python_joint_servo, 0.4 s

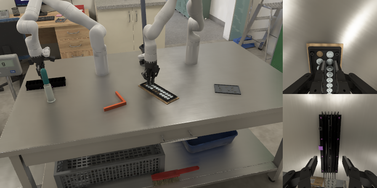R joints -112 53 -70 113 60 69 103, 156 -696 92, -14 1 -99, 99 0 -14, 64. L joints 33 47 -35 102 38 43 66, 321 -47 40, 0 0 -100, -45 89 0, 20. Camera 1579 -364 778, -82 17 -54, 21 98 -2
right.servo_j([-1.950, 0.923, -1.225, 1.965, 1.056, 1.204, 1.806])
right.gripper.move(0.064)
left.servo_j([0.579, 0.816, -0.605, 1.787, 0.655, 0.752, 1.146])
left.gripper.move(0.020)

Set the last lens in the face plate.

left.servo_j([0.576, 0.814, -0.608, 1.785, 0.652, 0.757, 1.149])
